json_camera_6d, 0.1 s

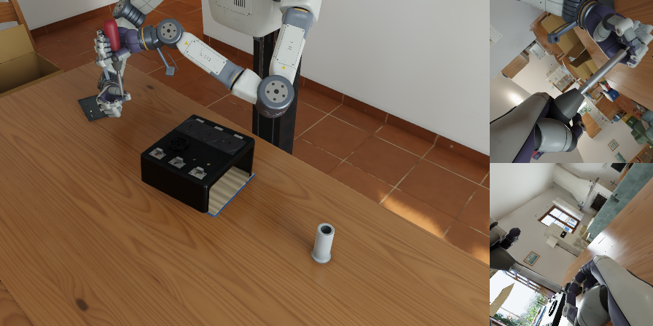R -357 -181 1245, 82 23 -52, -55 55 -63, 0, tips 19 40 106, 19 50 107, 7 45 63, -10 43 56, -22 42 51. L -407 -283 1119, -78 45 -44, 60 36 -71, 0, tips 37 -59 105, 20 -34 73, 5 -34 73, -9 -29 71, -21 -27 70. Base. Camera 1611, 0 -75 -66
{"right": {"position": [-0.357, -0.181, 1.245], "rotation": [-0.141, -0.803, -0.579, -0.555, 0.549, -0.625], "gripper": 0.000, "thumb": [0.019, 0.040, 0.106], "index": [0.019, 0.050, 0.107], "middle": [0.007, 0.045, 0.063], "ring": [-0.010, 0.043, 0.056], "little": [-0.022, 0.042, 0.051]}, "left": {"position": [-0.407, -0.283, 1.119], "rotation": [0.165, 0.818, 0.550, 0.604, 0.357, -0.712], "gripper": 0.000, "thumb": [0.037, -0.059, 0.105], "index": [0.020, -0.034, 0.073], "middle": [0.005, -0.034, 0.073], "ring": [-0.009, -0.029, 0.071], "little": [-0.021, -0.027, 0.070]}, "base": [0.000, 0.000, 0.000]}

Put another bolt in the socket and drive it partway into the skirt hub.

{"right": {"position": [-0.366, -0.185, 1.253], "rotation": [-0.117, -0.811, -0.573, -0.540, 0.536, -0.649], "gripper": 0.000, "thumb": [0.018, 0.036, 0.106], "index": [0.018, 0.057, 0.108], "middle": [0.006, 0.044, 0.069], "ring": [-0.010, 0.041, 0.060], "little": [-0.022, 0.041, 0.055]}, "left": {"position": [-0.397, -0.280, 1.110], "rotation": [0.173, 0.815, 0.554, 0.628, 0.342, -0.699], "gripper": 0.000, "thumb": [0.035, -0.070, 0.099], "index": [0.021, -0.044, 0.057], "middle": [0.006, -0.043, 0.051], "ring": [-0.011, -0.042, 0.046], "little": [-0.023, -0.040, 0.045]}, "base": [0.000, 0.000, 0.000]}
